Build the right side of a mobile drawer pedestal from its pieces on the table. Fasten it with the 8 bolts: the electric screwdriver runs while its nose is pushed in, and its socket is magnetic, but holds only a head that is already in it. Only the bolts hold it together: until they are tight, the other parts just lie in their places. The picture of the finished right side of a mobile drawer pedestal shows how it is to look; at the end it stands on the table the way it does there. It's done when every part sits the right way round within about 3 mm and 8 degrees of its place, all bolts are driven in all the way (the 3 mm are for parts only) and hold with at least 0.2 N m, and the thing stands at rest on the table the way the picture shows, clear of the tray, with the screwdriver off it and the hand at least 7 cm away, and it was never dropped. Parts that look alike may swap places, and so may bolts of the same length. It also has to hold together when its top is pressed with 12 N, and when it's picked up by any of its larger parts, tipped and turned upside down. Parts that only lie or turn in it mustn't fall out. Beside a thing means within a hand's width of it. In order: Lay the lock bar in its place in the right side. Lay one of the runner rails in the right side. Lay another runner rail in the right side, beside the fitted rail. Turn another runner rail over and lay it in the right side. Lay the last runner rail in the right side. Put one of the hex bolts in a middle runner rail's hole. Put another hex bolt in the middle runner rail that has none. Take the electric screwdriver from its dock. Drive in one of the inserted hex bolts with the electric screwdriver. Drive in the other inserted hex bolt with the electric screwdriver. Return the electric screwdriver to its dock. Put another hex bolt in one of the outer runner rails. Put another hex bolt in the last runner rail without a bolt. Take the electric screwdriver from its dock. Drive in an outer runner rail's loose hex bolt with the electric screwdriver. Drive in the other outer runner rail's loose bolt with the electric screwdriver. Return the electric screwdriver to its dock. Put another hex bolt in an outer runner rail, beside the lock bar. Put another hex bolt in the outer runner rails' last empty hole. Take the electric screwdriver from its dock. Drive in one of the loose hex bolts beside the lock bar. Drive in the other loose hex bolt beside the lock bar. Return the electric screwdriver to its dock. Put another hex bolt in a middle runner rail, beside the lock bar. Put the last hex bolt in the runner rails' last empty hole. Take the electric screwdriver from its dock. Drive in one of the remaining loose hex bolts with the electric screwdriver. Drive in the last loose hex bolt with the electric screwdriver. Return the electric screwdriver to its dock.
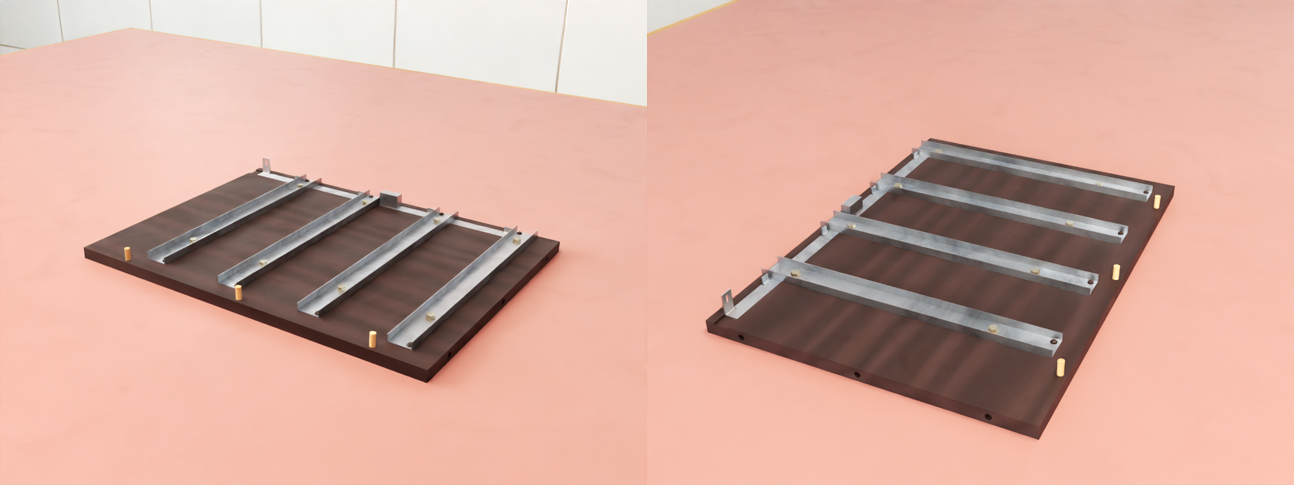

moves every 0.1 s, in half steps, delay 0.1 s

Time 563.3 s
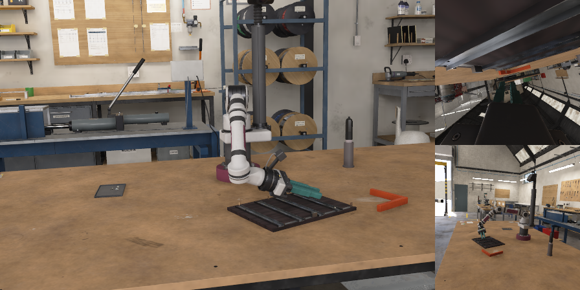C511 R570601576592534521491466594011

R467496498521526501500
R467498498521526501500
R467498496522526499500
R467496498522526499500
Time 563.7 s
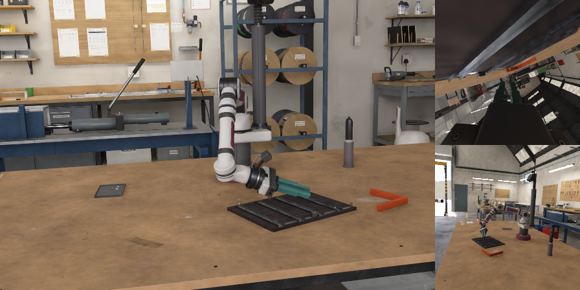C511 R562600576594533507511451586011

R467496498519524501500
R467498498519524501500
R468500501519524501500
R466498500518524503500
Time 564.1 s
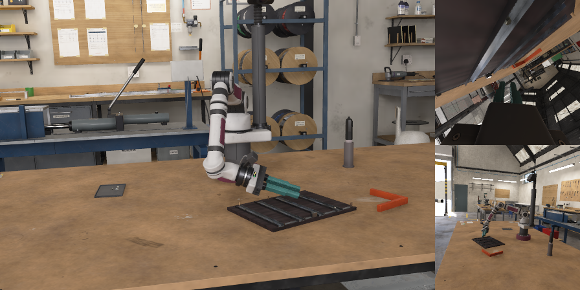C511 R555599575594533493527438574011

R467498498518524503500
R468498499519524501500
R468498501517524500500
R467498503516524502500
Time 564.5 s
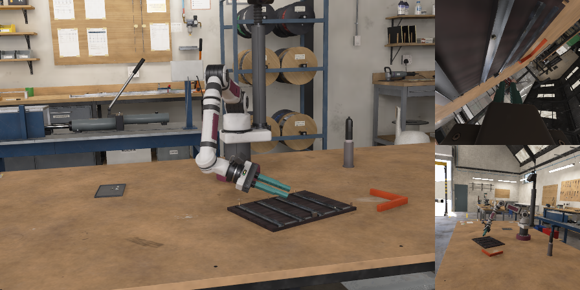C511 R548599574591536480541429558011

R467500503516522502500
R470500502516522502500
R470498502515522501500
R467500503515522501500
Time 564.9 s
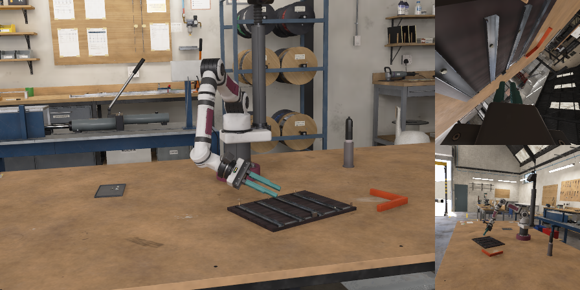C511 R541599575586540469550424540011

R467500503515522501500
R469500503515522501500
R469500503515522501500
R469500503515522501500
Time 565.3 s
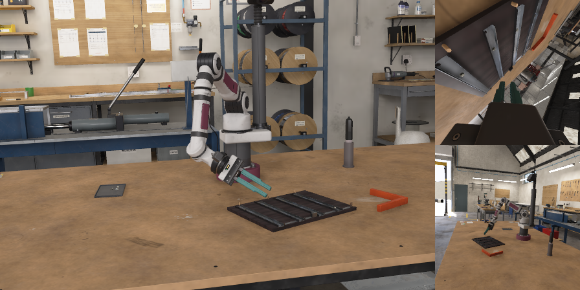C511 R534598575580545459556420522011

R469500503515522501500
R468500505513522500500
R468500505512520502500
R471500504512520502500
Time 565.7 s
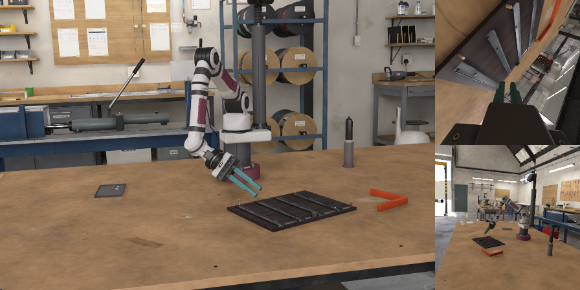C511 R527598575572550451559419504011

R470500506513520500500
R470500506512520502500
R470500506512520502500
R470502506510520502500
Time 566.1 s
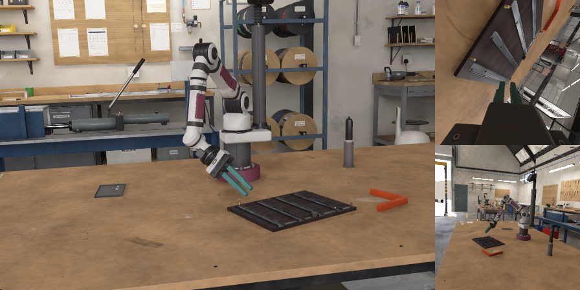C511 R520598576563555445559420488011

R470502506510520502500
R469500508511520500500
R469500508511520500500
R471500509510520502500
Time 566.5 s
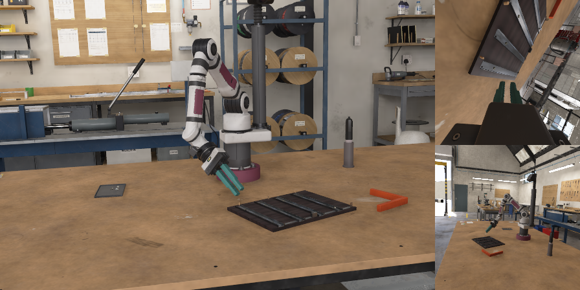C511 R513598577554560441556422472011

R471500509510520502500
R471502509510520502500
R472500507510518502500
R471500509510518502500
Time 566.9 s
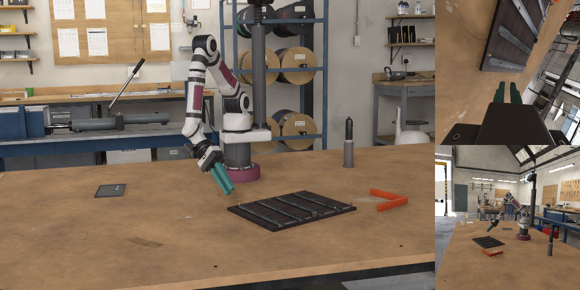C511 R506599579543566438551426457011

R471500509508520501500
R471502509508520501500
R471502509508518501500
R471500509508518501500
